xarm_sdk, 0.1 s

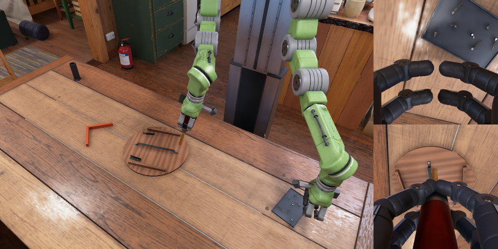R 471 -50 1006, -1 -25 -97, 97 24 -7, 0, tips 19 -5 145, 18 6 145, -18 9 146, -18 -11 146. L 466 464 860, -1 -1 -100, -96 -28 1, 5, tips 18 11 131, 18 -10 130, -18 -10 131, -18 11 131. Base. Camera 1107 384 1710, -61 -42 -68, -56 83 0
right.set_servo_cartesian([471.5, -50.4, 1006.1, -175.8, 13.8, 104.9])
right.set_gripper_position(0)
right.move_thumb(19.4, -5.4, 145.4)
right.move_index(18.4, 6.0, 145.1)
right.move_middle(-18.4, 8.8, 145.5)
right.move_ring(-18.4, -10.6, 145.7)
left.set_servo_cartesian([466.0, 463.7, 860.3, 179.5, -0.6, -74.0])
left.set_gripper_position(31)
left.move_thumb(17.9, 10.5, 130.6)
left.move_index(18.4, -10.0, 130.4)
left.move_middle(-18.4, -10.5, 130.8)
left.move_ring(-18.4, 10.5, 130.9)
base.move(0.0, 0.0, 0.0)

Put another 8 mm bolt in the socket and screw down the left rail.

right.set_servo_cartesian([496.3, -37.4, 1024.1, -178.3, 4.5, 104.5])
right.move_thumb(18.0, 3.4, 141.3)
right.move_index(18.4, -6.7, 138.9)
right.move_middle(-18.4, -5.1, 138.6)
right.move_ring(-18.4, 3.5, 139.3)
left.set_servo_cartesian([466.1, 462.8, 825.0, 180.1, -0.5, -73.5])
left.set_gripper_position(32)
left.move_thumb(17.9, 10.7, 130.7)
left.move_index(18.4, -9.9, 130.4)
left.move_middle(-18.4, -10.6, 130.8)
left.move_ring(-18.4, 11.0, 131.0)
